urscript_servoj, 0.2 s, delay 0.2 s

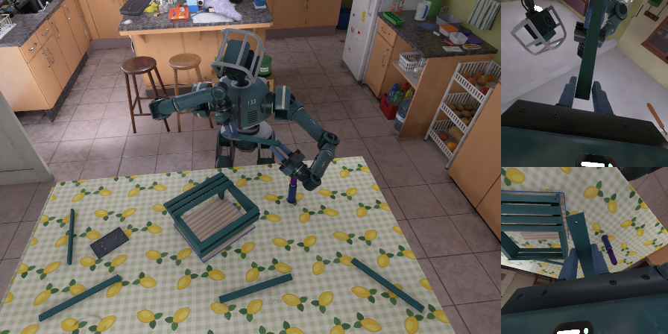R joints 112 22 -70 106 -69 97 -150, 353 0 375, 13 23 -96, -87 50 0, 25. L joints 71 46 -65 71 15 95 100, 465 195 416, -43 -75 51, 86 -50 0, 30. Torso joints 334. Base. Camera 1488 214 1283, -71 -9 -70, -10 99 -2
servoj([1.9591, 0.3820, -1.2246, 1.8437, -1.2047, 1.6885, -2.6096]) # right
rq_move(196) # right
servoj([1.2469, 0.8019, -1.1351, 1.2325, 0.2669, 1.6545, 1.7495]) # left
rq_move(186) # left
set_torso([0.334])
set_base([0.000, 0.000, 0.0000])

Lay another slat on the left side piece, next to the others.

servoj([1.9594, 0.3817, -1.2244, 1.8434, -1.2045, 1.6888, -2.6105]) # right
rq_move(254) # right
servoj([1.2461, 0.8023, -1.1352, 1.2336, 0.2674, 1.6536, 1.7489]) # left
rq_move(148) # left
